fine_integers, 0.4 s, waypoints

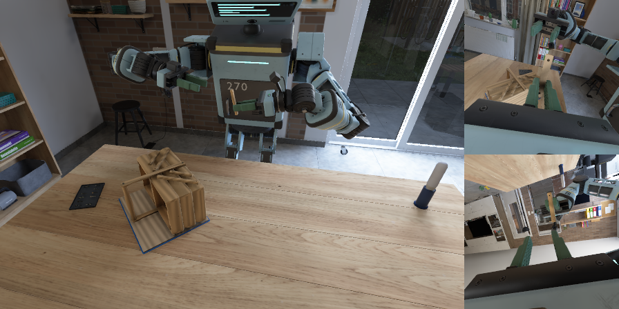R 470 -101 1224, 18 97 -19, -98 18 0, 40. L 451 17 1155, 2 -98 -20, -100 -2 1, 12. Base. Camera 1213 162 1468, -82 -18 -54, -21 98 0
47026,-10083,122374,-12001,14335,9898,3970,45075,1716,115457,13733,-13410,11152,1172,0,0,0

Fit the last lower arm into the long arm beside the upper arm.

46456,-6064,123612,-12081,12268,11758,3970,46255,1091,120132,12278,-12291,11913,879,1,18,0
